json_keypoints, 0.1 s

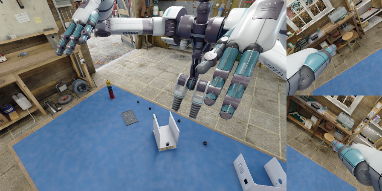R 658 -218 660, 0 0 -100, 100 0 0, 34, tips 73 128 92, 37 174 124, 7 189 126. L 642 264 655, 0 0 -100, -100 0 0, 33, tips 72 -128 92, 37 -174 124, 6 -190 126. Base. Camera 967 266 843, -60 -49 -64, -60 80 -5
{"right": {"points": [658.9, -217.5, 780.4, 631.7, -217.8, 660.5, 685.3, -217.8, 660.4], "thumb": [72.6, 127.8, 91.9], "index": [37.2, 174.2, 123.6], "middle": [6.5, 189.5, 125.7]}, "left": {"points": [641.2, 263.7, 775.4, 614.8, 263.5, 655.4, 668.3, 263.7, 655.5], "thumb": [72.3, -127.9, 91.5], "index": [37.0, -173.7, 124.2], "middle": [6.3, -189.8, 125.6]}, "base": [0.0, 0.0, 0.000]}

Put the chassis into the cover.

{"right": {"points": [658.7, -217.8, 781.3, 632.6, -218.1, 661.4, 684.5, -218.1, 661.3], "thumb": [71.9, 128.0, 91.7], "index": [37.2, 174.2, 122.7], "middle": [6.4, 189.0, 126.0]}, "left": {"points": [641.4, 263.1, 775.3, 614.9, 263.0, 655.2, 668.4, 263.2, 655.3], "thumb": [72.4, -127.8, 91.6], "index": [37.4, -176.7, 119.4], "middle": [6.1, -189.4, 126.1]}, "base": [0.1, 0.0, 0.000]}
